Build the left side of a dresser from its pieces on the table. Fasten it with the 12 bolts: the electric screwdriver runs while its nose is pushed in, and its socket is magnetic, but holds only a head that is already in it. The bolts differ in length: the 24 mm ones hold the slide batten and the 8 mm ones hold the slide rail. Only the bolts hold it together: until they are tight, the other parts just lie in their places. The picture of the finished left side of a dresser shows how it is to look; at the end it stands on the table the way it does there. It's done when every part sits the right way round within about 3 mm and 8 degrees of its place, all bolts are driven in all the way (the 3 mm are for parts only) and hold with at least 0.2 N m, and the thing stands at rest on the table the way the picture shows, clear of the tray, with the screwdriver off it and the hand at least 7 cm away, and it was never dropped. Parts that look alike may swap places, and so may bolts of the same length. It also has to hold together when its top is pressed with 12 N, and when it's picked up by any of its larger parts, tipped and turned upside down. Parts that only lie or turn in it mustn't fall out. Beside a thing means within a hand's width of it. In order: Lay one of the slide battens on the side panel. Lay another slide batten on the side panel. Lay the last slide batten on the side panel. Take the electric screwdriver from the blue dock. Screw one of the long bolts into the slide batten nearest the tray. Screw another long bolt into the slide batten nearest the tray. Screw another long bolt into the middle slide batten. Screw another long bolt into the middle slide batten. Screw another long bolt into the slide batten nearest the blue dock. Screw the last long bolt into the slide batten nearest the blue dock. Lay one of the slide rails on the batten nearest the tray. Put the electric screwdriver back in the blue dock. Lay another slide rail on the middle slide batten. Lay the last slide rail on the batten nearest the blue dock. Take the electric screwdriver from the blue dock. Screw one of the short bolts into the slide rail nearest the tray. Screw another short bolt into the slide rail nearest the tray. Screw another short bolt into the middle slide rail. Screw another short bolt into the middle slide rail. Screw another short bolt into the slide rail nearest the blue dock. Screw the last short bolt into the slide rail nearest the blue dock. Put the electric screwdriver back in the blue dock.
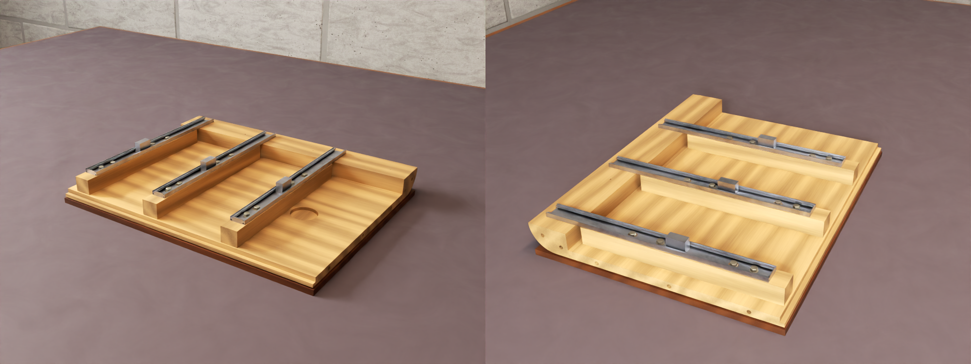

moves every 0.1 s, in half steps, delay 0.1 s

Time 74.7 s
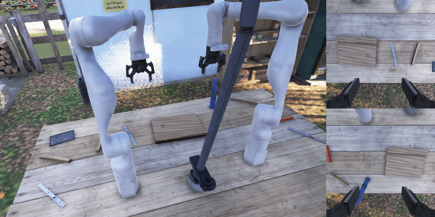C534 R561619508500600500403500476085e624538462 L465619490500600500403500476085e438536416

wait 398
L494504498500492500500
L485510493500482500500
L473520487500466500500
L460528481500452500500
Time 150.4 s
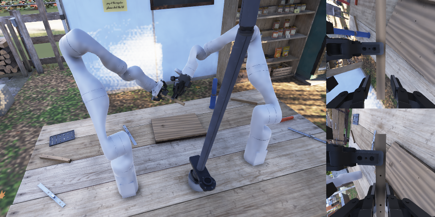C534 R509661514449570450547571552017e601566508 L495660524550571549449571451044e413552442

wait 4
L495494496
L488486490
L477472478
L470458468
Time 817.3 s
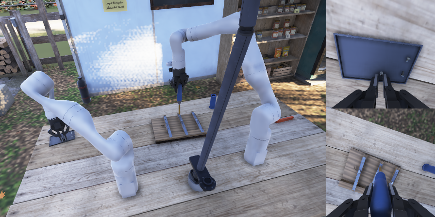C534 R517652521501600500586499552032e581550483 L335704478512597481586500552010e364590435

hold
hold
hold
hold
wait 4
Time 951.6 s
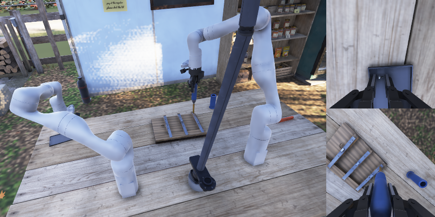C534 R541654526501600500558499582032e599545482 L337705495500600500534500406018e353602421

R499502497
R499502497
hold
hold
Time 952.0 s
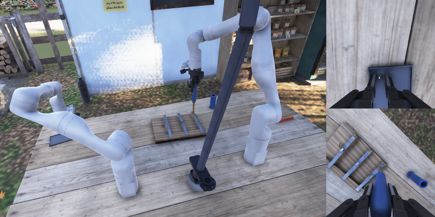C534 R540654526501600501558499582032e598545481 L337705495500600500534500406018e353602421

hold
R500500500
hold
hold
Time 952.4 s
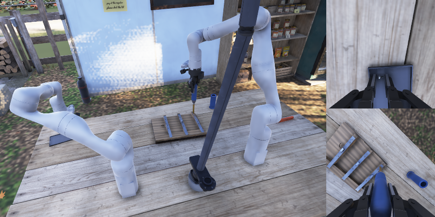C534 R541654526501600500558499582032e598545482 L337705495500600500534500406018e353602421

hold
hold
hold
hold
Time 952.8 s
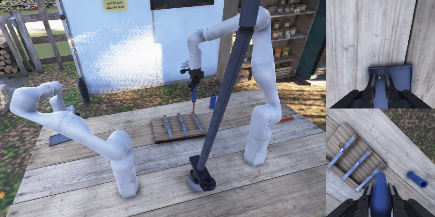C534 R541654526501600500558499582032e598545482 L337705495500600500534500406018e353602421

hold
hold
hold
hold
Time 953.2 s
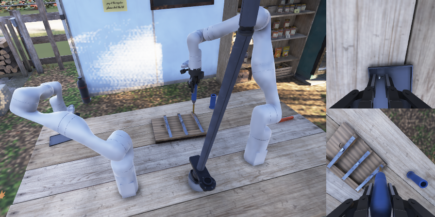C534 R541654526501600500558499582032e598545482 L337705495500600500534500406018e353602421

hold
hold
hold
hold
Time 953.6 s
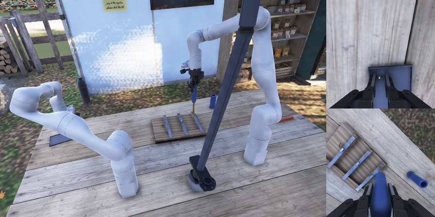C534 R541654526501600500558499582032e598545482 L337705495500600500534500406018e353602421

hold
hold
hold
hold
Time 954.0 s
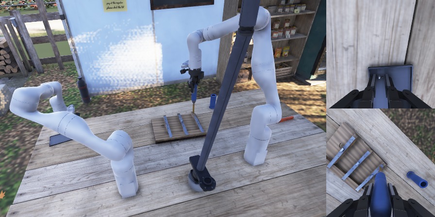C534 R541654526501600500558499582032e598545482 L337705495500600500534500406018e353602421

hold
hold
hold
hold
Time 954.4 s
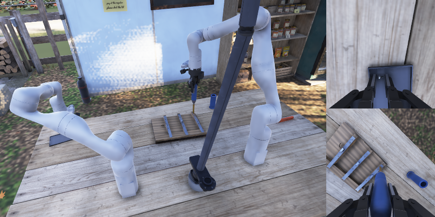C534 R541654526501600500558499582032e598545482 L337705495500600500534500406018e353602421

hold
hold
hold
R500502500 L500498500
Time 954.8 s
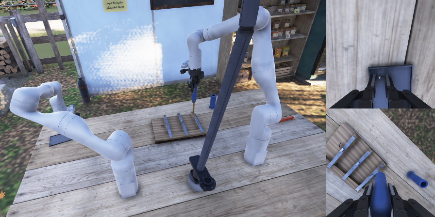C534 R541654526501600500558499582032e599545482 L337705495500600500534500406018e353602421

R500504500 L500488500
R500510500 L500480500500494500500
R500514500 L500482500500478500500
R500514500 L503492499498462499492
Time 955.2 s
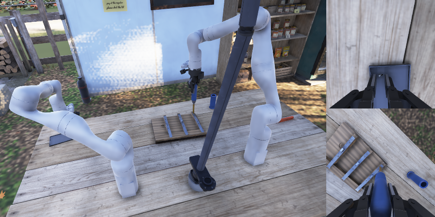C534 R540655526501600500558499582032e598546482 L338702495500600500540500409018e354600421

R500512500 L503498499496450499500e521470521
L503498497496442501500e533452534
R503510499 L501498496496438501500e540446538
L503498497496438501500e544450541
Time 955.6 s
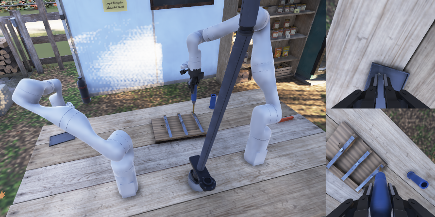C534 R540655526501600500558499582032e598546482 L338702494501600497574497433010e360591428

L501498496496438501500e545456544
L501498496497440501500e544464541
R500510500 L501498496497440503500
L501498496495444503500
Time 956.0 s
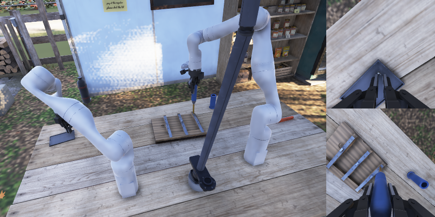C534 R540655526501600500558499582032e598546482 L338701493502600495596497474010e369584436

R500512500 L503500499496452501500
L501500498497460501500
L503500499497464501500
R503512499 L503500499497464503500
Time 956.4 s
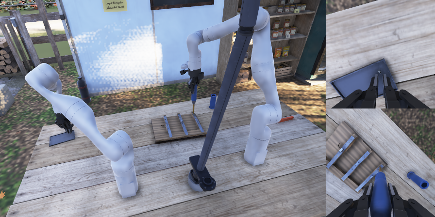C534 R540656526501600500558499582032e598546482 L339701493503600493600498506010e371583439

L501502498497466503500
L503500499497468501500
L501504496497474501500
R500512500 L501508498497482501500
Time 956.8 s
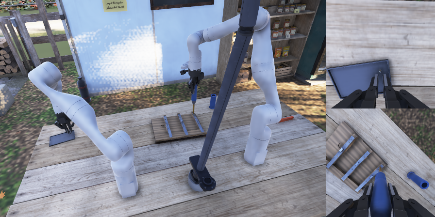C534 R541656526501600500558499582032e598546482 L339701492503600492595500530010e373582441

L503510499
L502510501500498500500
R502512501 L500508500
L500508500
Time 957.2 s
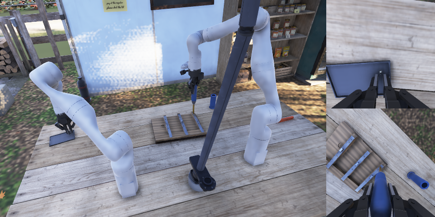C534 R540656526501600500558499582032e598546482 L339704492503600492594500534010e373583442

L500506500
L500504500
L501504498
L498504499
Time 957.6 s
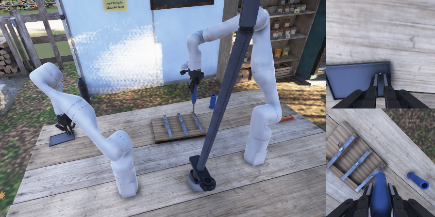C534 R540656526501600500557499582032e598546483 L340705492503600492594500533010e373584442

L498502499
R502512501500502500500
hold
hold
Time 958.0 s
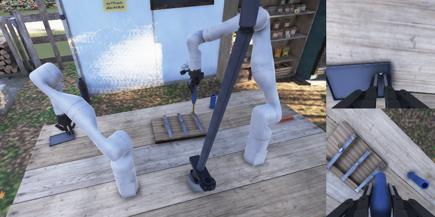C534 R540656526501600500558500581032e598546483 L339705492503600492594500533010e373584442

hold
hold
hold
hold
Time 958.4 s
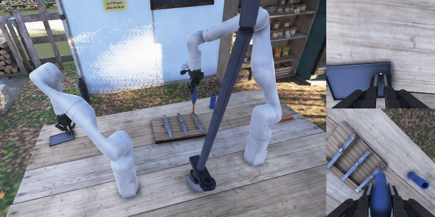C534 R540656526501600500558500581032e598546483 L339705492503600492594500533010e373584442

hold
hold
hold
hold
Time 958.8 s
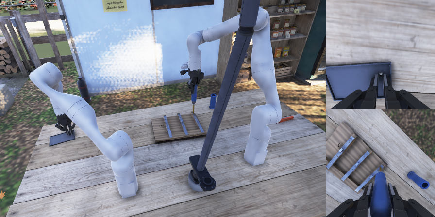C534 R540656526501600500558500581032e598546483 L339705492503600492594500533010e373584442

hold
hold
hold
hold
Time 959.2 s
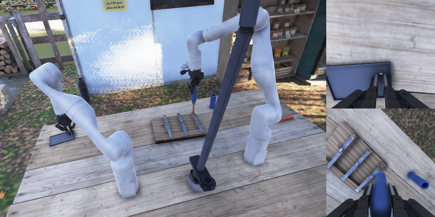C534 R540656526501600500558500581032e598546483 L339705492503600492594500533010e373584442

hold
hold
hold
hold
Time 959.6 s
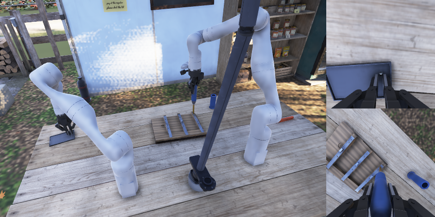C534 R540656526501600500558500581032e598546483 L339705492503600492594500533010e373584442

hold
hold
hold
hold
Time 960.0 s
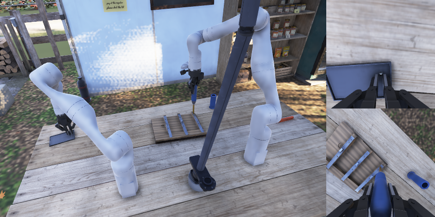C534 R540656526501600500558500581032e598546483 L339705492503600492594500533010e373584442

hold
hold
hold
hold
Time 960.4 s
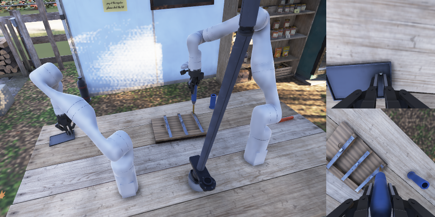C534 R540656526501600500558500581032e598546483 L339705492503600492594500533010e373584442

hold
hold
hold
hold
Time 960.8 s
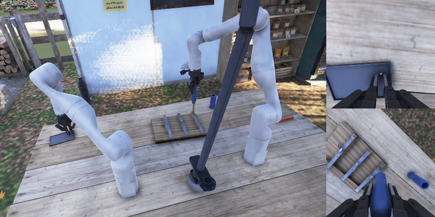C534 R540656526501600500558500581032e598546483 L339705492503600492594500533010e373584442

hold
hold
hold
hold
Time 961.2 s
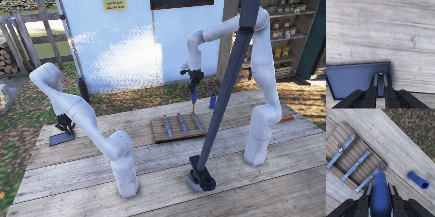C534 R540656526501600500558500581032e598546483 L339705492503600492594500533010e373584442

hold
hold
hold
hold
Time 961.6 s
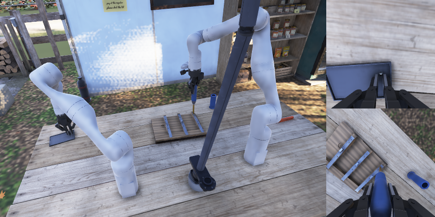C534 R540656526501600500558500581032e598546483 L339705492503600492594500533010e373584442

hold
hold
hold
hold
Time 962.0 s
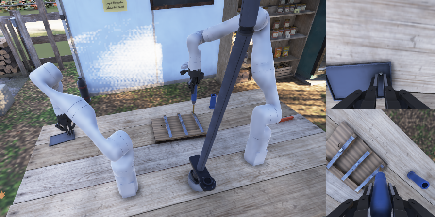C534 R540656526501600500558500581032e598546483 L339705492503600492594500533010e373584442

hold
hold
hold
R503508499 L500502500500500500495
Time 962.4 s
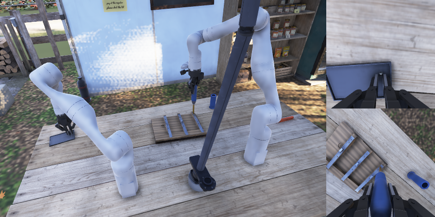C534 R540656526501600500558500581032e598546483 L339705492503600492594500533010e373584442

R503494499 L500502500500500500495
R503474499 L500502500500500500495
R501450498
R498428499 L500496500
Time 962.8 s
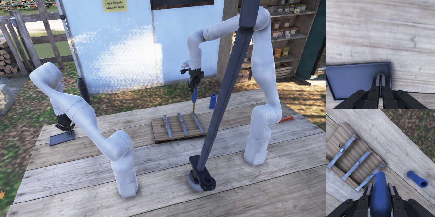C534 R541651525501600500558500581032e599545480 L339705492503600492594500533002e373584442

R497434503
R497458501 L500494500
R497478501
L500486500
